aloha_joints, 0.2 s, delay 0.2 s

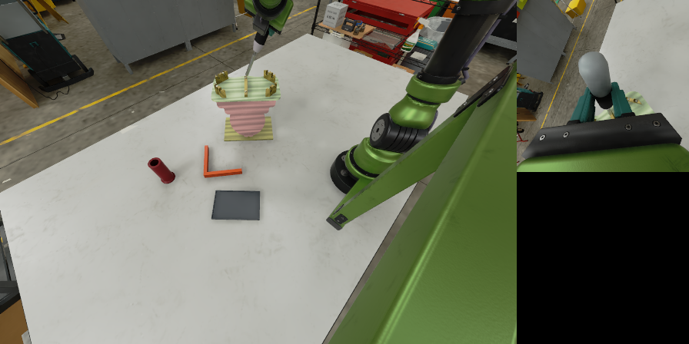R joints 59 11 94 107 -94 89 -79, 425 27 1097, 59 -57 -58, -81 -44 -39, 32. Camera 28 452 1291, 36 -36 -86, -71 -71 0
[1.026, 0.196, 1.640, 1.861, -1.648, 1.559, -1.385, 0.34]

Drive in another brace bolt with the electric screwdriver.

[0.963, 0.188, 1.579, 1.826, -1.642, 1.576, -1.421, 0.24]
